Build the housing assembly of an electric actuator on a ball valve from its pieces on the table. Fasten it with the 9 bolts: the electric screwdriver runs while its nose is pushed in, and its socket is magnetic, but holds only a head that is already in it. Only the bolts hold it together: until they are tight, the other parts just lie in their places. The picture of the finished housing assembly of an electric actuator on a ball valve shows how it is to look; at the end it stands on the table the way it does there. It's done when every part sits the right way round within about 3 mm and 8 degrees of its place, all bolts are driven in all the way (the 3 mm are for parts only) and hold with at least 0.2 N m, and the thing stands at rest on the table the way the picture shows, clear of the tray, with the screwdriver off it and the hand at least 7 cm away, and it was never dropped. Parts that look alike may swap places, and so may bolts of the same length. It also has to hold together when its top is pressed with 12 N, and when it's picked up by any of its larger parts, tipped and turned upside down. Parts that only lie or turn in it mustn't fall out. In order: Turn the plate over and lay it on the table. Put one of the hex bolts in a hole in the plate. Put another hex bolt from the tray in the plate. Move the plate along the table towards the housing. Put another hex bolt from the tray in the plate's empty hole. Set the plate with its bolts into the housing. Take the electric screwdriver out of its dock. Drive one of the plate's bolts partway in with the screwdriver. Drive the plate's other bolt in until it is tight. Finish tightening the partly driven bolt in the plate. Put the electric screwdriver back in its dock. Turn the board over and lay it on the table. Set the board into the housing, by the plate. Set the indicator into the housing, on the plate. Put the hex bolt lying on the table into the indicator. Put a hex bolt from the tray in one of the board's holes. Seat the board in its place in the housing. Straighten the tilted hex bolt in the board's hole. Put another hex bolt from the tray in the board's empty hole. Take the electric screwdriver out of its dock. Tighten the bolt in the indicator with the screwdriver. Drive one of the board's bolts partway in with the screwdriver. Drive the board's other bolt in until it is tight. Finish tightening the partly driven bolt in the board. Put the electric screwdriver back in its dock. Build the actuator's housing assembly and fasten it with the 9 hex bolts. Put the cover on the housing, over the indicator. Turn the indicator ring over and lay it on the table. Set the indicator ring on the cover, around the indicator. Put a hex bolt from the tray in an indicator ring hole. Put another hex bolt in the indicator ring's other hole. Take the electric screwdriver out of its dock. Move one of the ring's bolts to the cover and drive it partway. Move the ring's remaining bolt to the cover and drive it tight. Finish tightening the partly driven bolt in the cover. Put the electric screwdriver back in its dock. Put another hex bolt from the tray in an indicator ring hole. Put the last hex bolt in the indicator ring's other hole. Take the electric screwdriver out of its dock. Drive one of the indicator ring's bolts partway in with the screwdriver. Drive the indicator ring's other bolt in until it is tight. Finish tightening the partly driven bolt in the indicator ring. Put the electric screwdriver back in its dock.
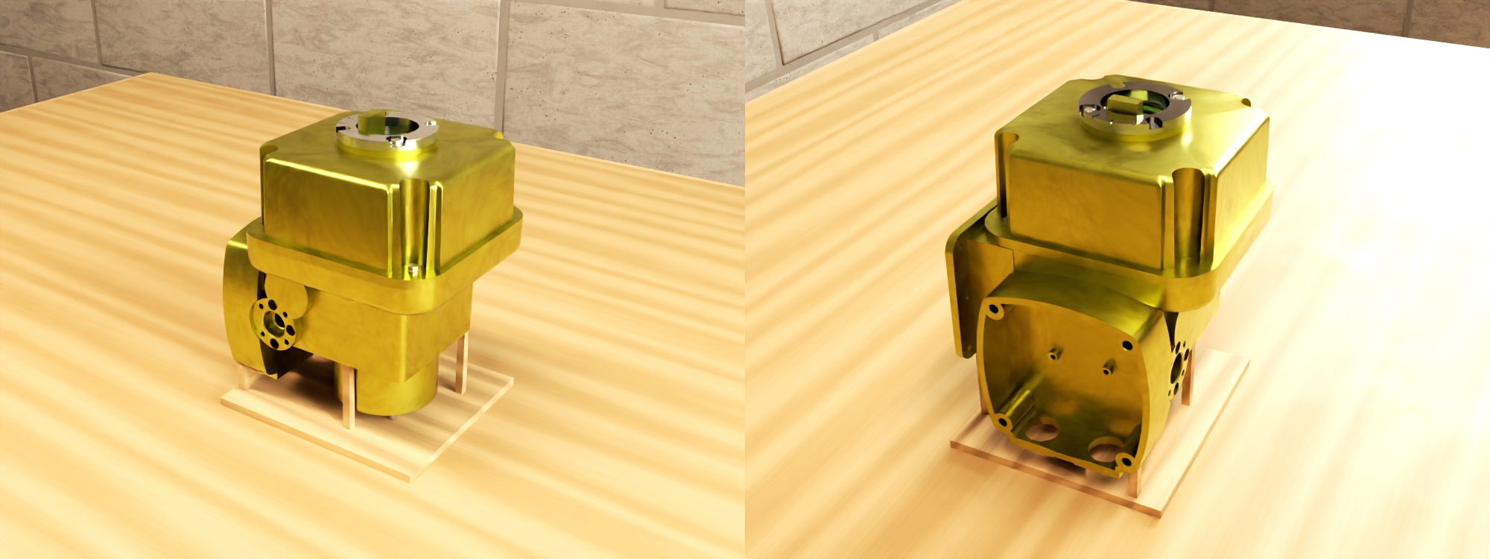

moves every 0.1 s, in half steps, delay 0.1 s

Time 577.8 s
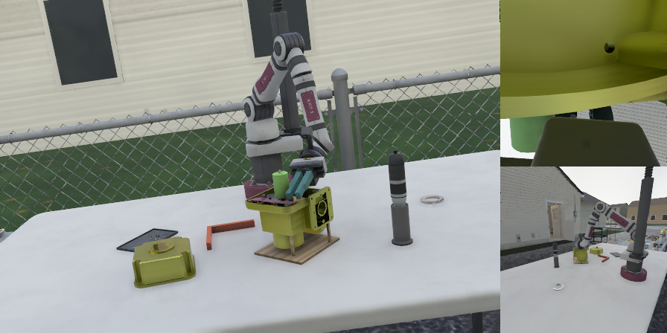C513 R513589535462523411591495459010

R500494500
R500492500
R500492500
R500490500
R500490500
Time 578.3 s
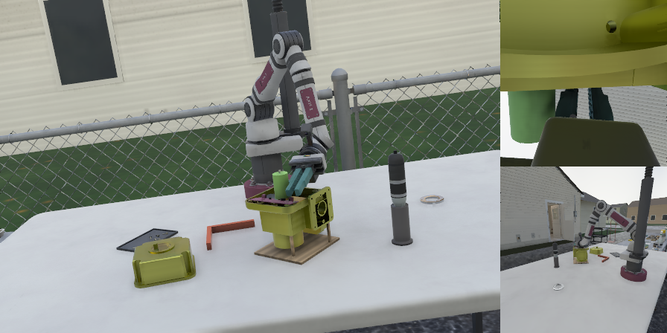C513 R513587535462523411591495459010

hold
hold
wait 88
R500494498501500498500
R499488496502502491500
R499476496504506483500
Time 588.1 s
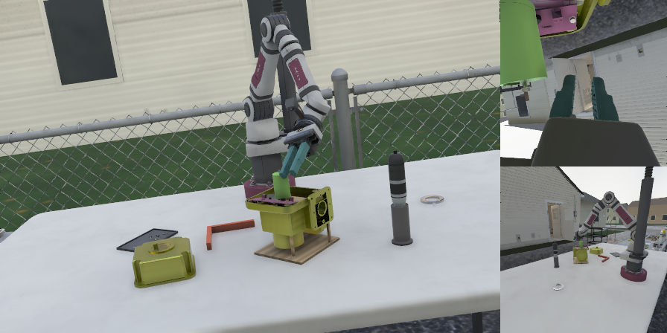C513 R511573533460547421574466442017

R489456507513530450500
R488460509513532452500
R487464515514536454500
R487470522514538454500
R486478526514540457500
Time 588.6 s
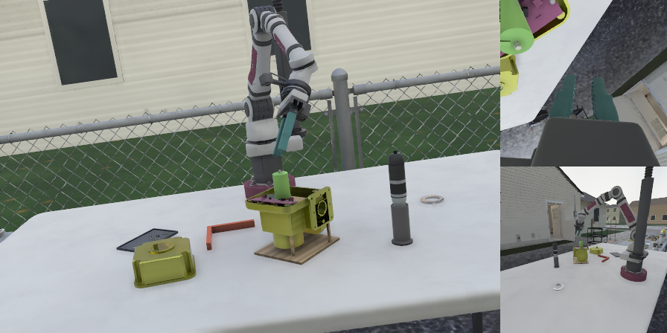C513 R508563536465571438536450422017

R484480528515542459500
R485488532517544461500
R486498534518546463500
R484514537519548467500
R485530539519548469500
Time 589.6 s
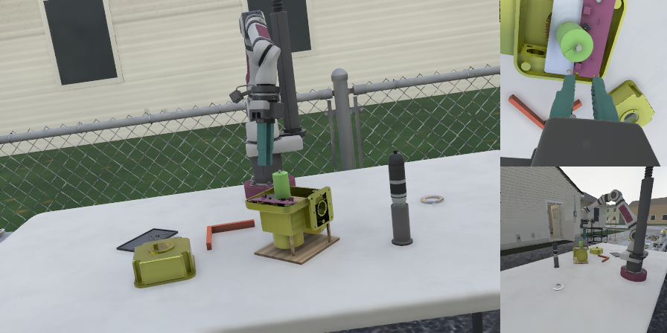C513 R499578553486598485443480420017

R490556502503508497500
R493542498502504500500
R497526497
R500512498
hold
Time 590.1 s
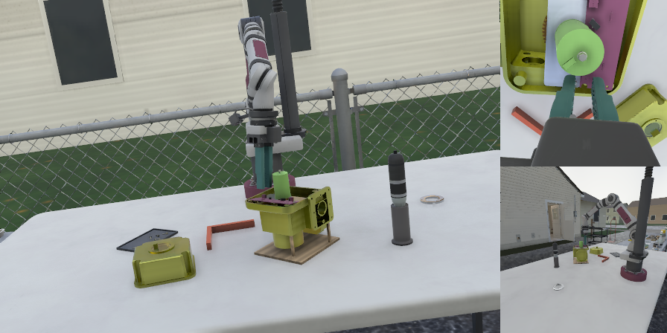C513 R498588553487598488440483422017

hold
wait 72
R500502498
R499510494500500498500
R496516491
R496518493
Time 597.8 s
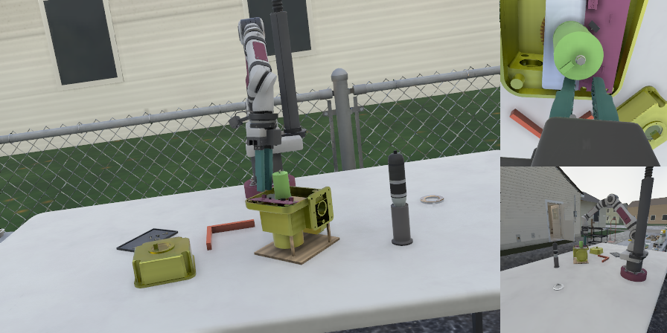C513 R497589552488599488440483422017

R499514496
R500512500
R500510500
hold
R500500500500500500483
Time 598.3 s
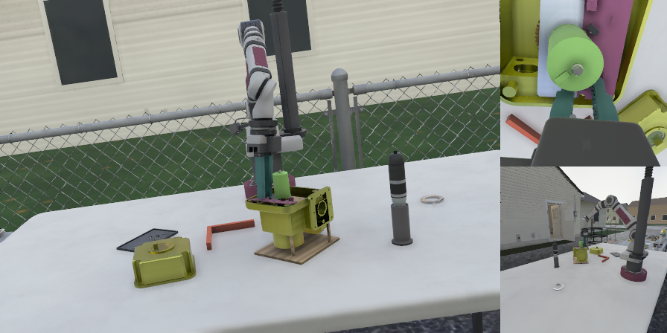C513 R497593551488598487440483422017

hold
hold
hold
hold
hold
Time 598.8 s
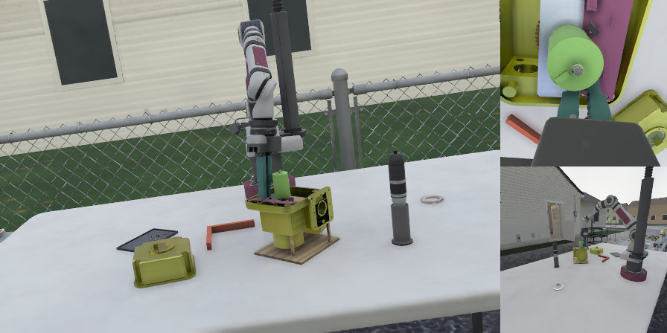C513 R497593551488598487439483422008

hold
hold
hold
hold
hold
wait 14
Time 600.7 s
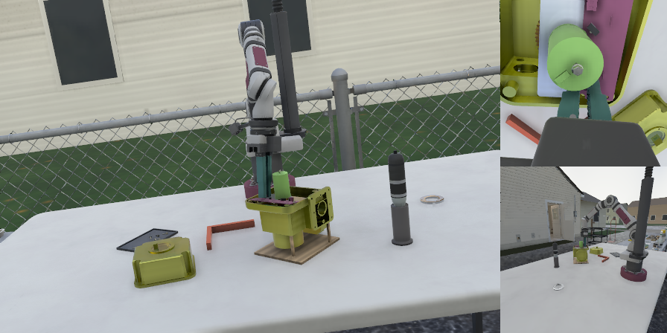C513 R497593551488598487439483422008

hold
hold
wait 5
R500502500
hold
hold
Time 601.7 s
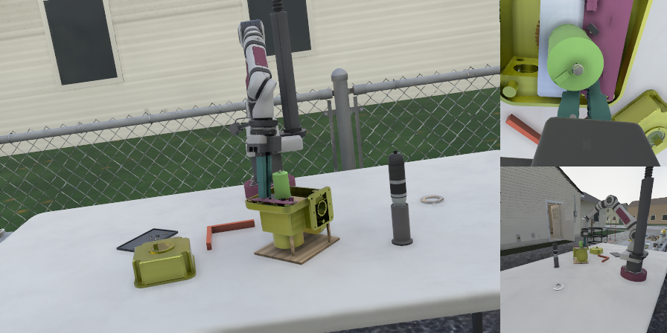C513 R497593551488598487440483422008

hold
hold
hold
hold
hold
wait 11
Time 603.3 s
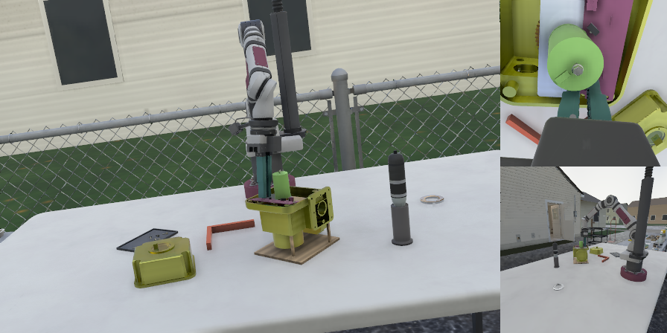C513 R497593551488598487440483422008

R500502502
R502502501500502500500
R503502503500504500500
R503502503500504500500
R502502501502504500500
R504500501502504500500
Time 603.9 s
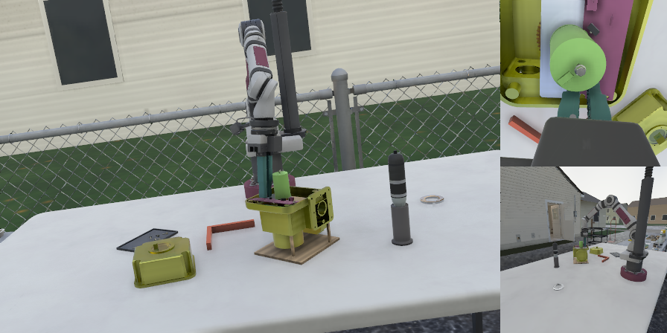C513 R498593552488598487437482424008

R504500501500506500500
R502500501
R503500503500504500500
R503500503500506500500
R503500503
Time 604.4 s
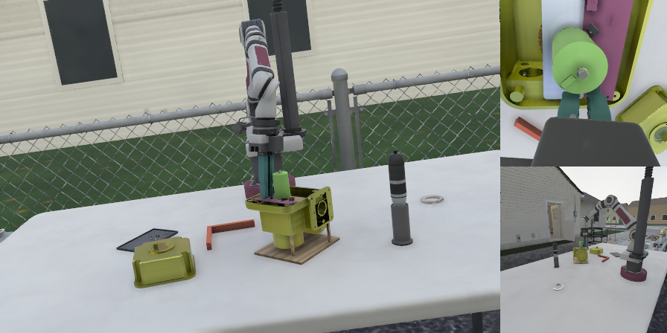C513 R499593553487598488434483427007

R502500501500504500500
R504500499
R502500500500502500500
hold
R500500500
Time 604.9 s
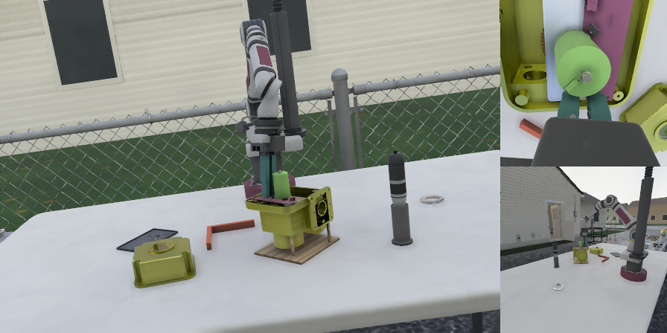C513 R499593553487598489432482429007

hold
hold
hold
hold
hold
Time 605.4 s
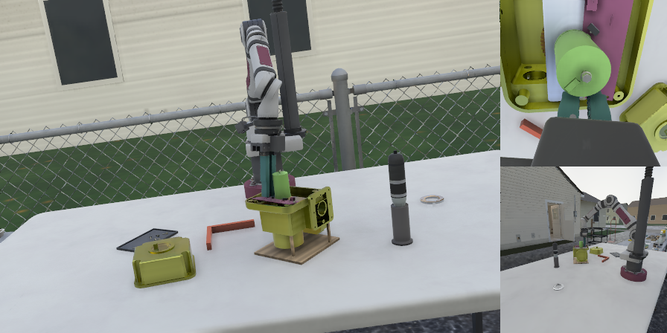C513 R499593553487598488432482429007

hold
hold
hold
hold
hold
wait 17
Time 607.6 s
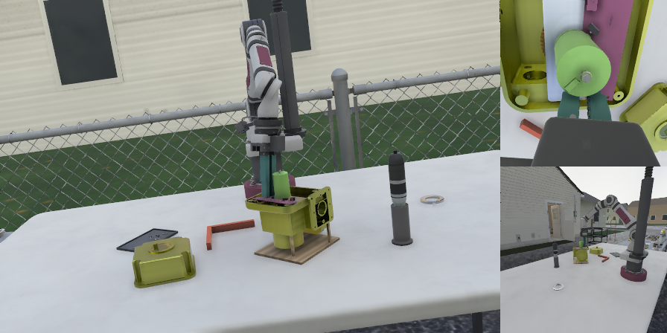C513 R499593553487598488432482429007

hold
hold
hold
hold
hold
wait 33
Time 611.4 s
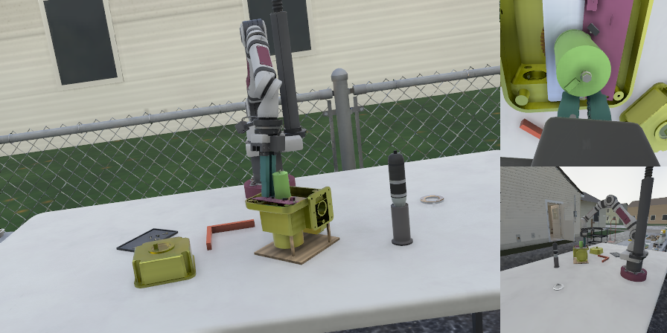C513 R499593553487598488432482429007

hold
hold
hold
hold
hold
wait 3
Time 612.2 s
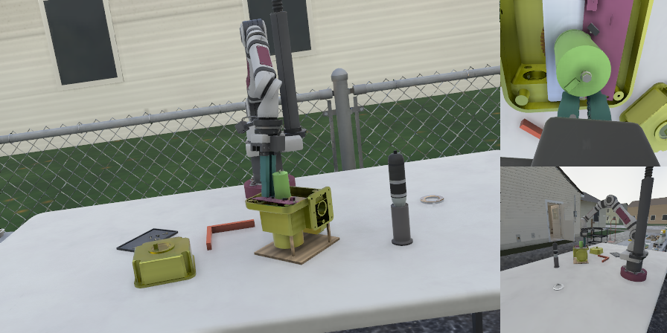C513 R499593553487598488432482429007

hold
hold
hold
R500502500500500498500
hold
R500502500498500499500
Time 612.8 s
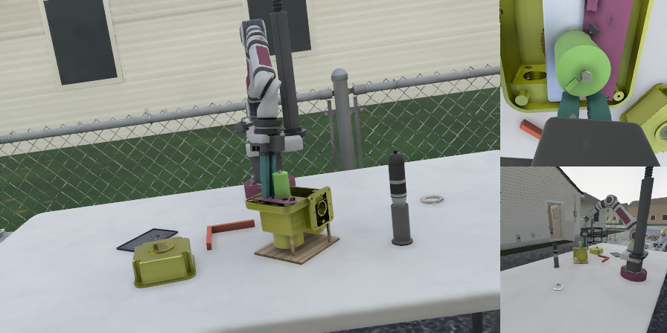C513 R499593553487599488432483429007

R500502500498500499515
R500502500500500500508
hold
hold
hold
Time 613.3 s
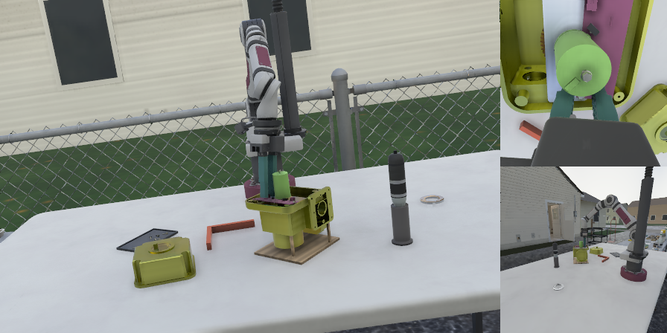C513 R499593553488598488432482429015

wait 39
R500498502
R500494502
R502486501
R502474501
R500458500500502500500
R500442500500504500500
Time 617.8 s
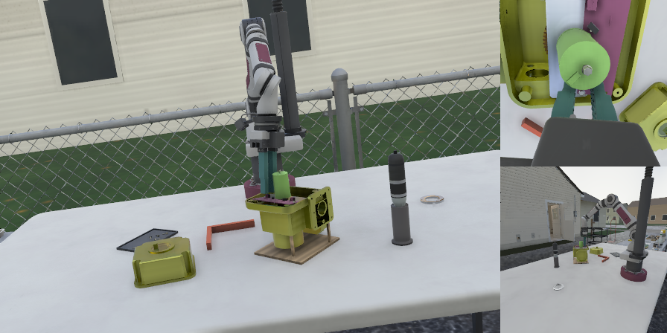C513 R500588553488598487432482429015

R502424500500506498500
R501412498500510498500
R503408495500520498500
R507406494497528497500
R506412492495538495500
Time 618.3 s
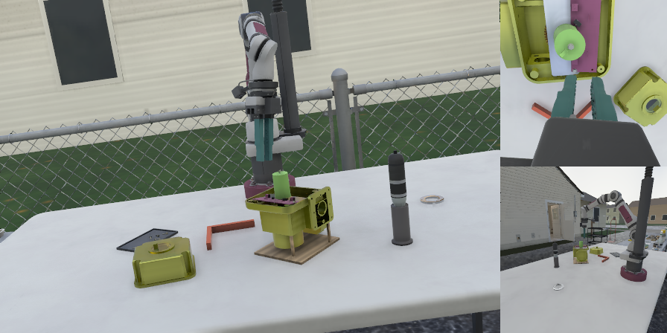C513 R500568553488598488425483436015

R506422490494546493495
R510438489494552493500
R511454487494558493500
R511472487494560491500
R511486487494560491500
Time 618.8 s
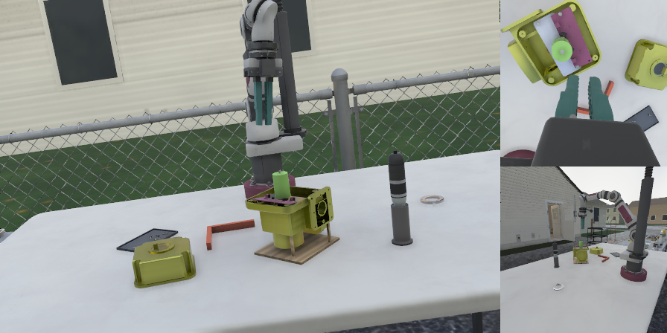C513 R503548549488598488403485482010

R509496487492562492500
R509504487492562492500
R509510487492560492500
R509516487492558492500
R509520487492560492500
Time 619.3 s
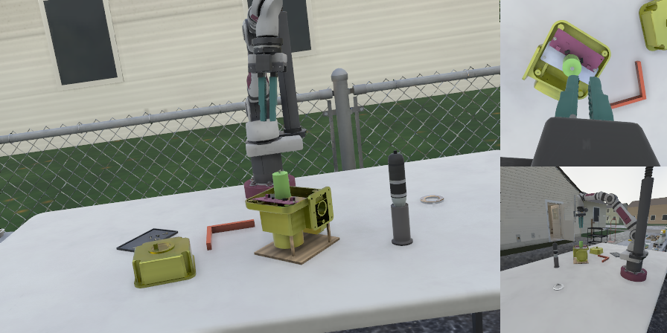C513 R505548546488598488409493540010

R510524489492560492500
R512528489492558492500
R513530487492558492500
R511534485492560492500
R509538486492560492500
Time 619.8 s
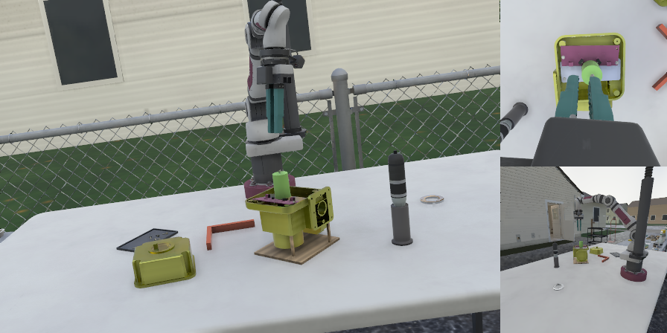C513 R508556543488598488445503583010

R509540487491560490500
R510544489491560490500
R509546487492560492500
R509548487492560492500
R509550487492560492500
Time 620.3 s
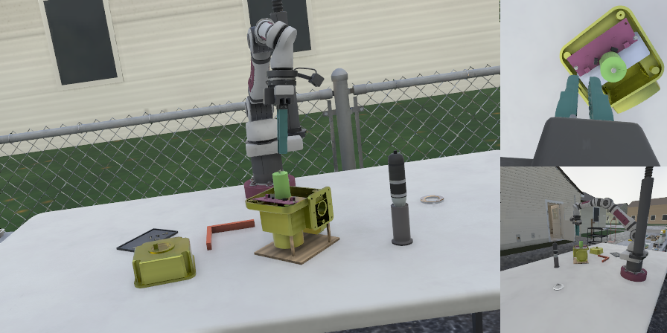C513 R511568539488599488500512599010

R509550486492560492500
R509552487492558492500
R507556488492556492500
R506550490492550494500
R506542490492540494500
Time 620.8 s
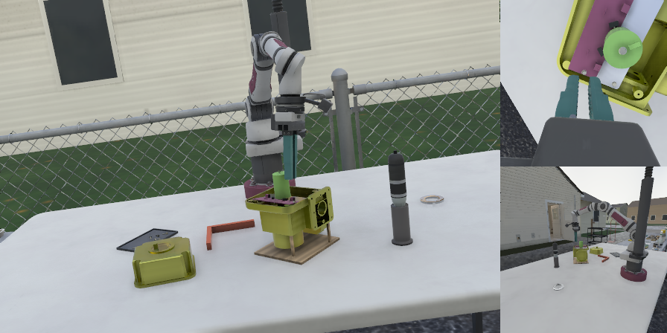C513 R513583536488599488553517583010

R504530493495528495500
R503520497497516497500
R502510500498508499500
hold
hold
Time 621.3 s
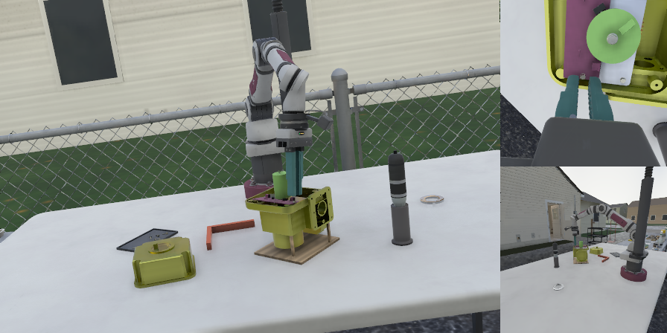C513 R514589535488598487569518571010

hold
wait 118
R500504500
R498508499502500500500
R497512497
R495512497
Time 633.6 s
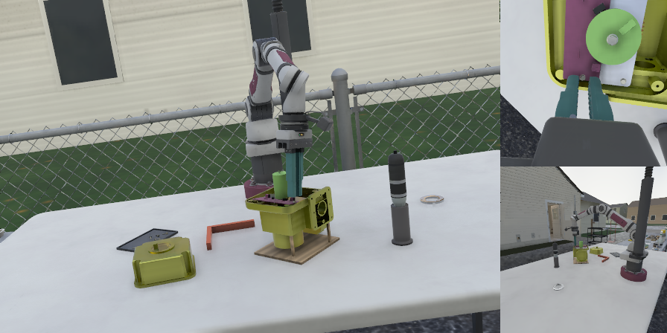C513 R513590535488599488569517571010

R496512499
R498510500
R500508500
hold
R500502500
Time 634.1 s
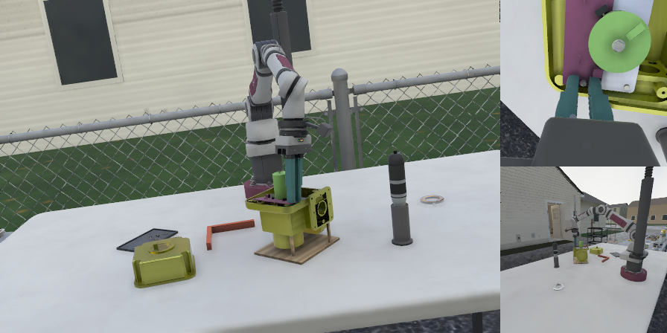C513 R513593535488599488569517571010

R500502500500500500490
hold
hold
hold
R500502500
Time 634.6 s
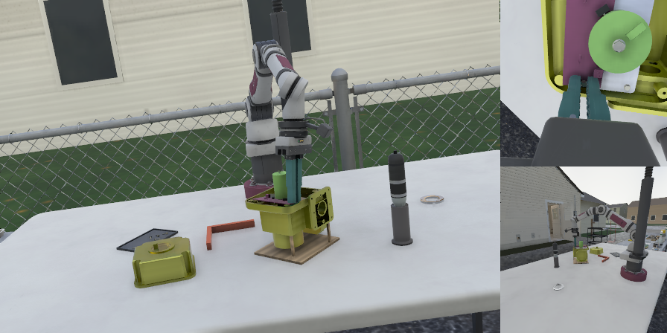C513 R513593535488599488569517571006

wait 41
R500500500
R500498502
R500496502
R502496501
R502496501
R502496501
hold
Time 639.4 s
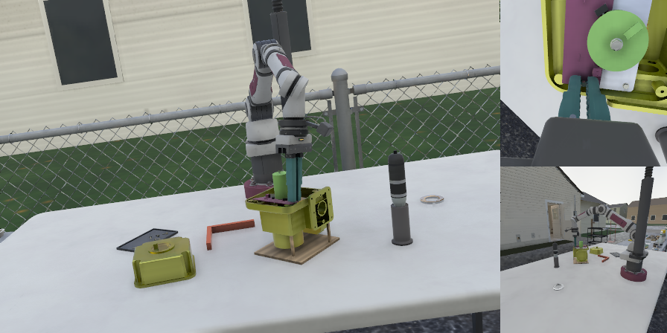C513 R513592535488599488569517571006

R500496502
R500496502
R500496502
hold
hold
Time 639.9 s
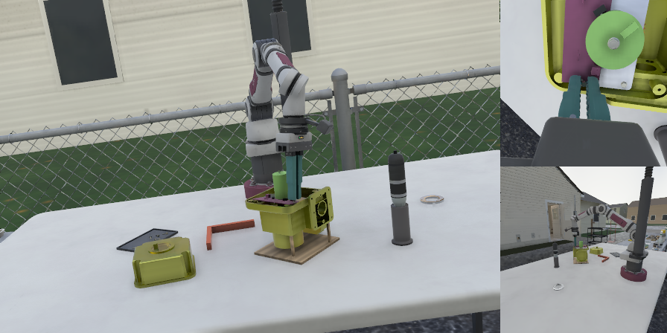C513 R513591535488599488569517571006

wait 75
R500498500
hold
R500496500502502500500
R500498500503506497500
R500500500502510493500
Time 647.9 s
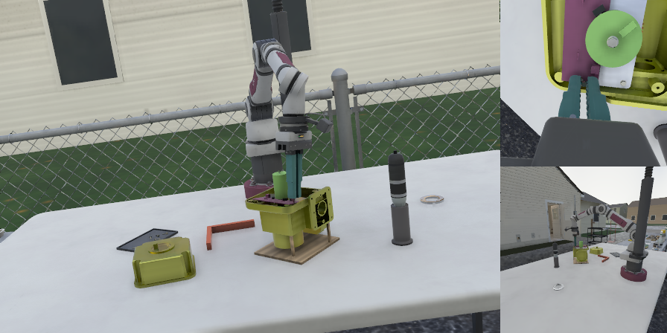C513 R513590535489599489570515569006

R500500500504514491500
R500500498508518490500
R500500498508520490500
R500500498507522488500
R500500498509522486500
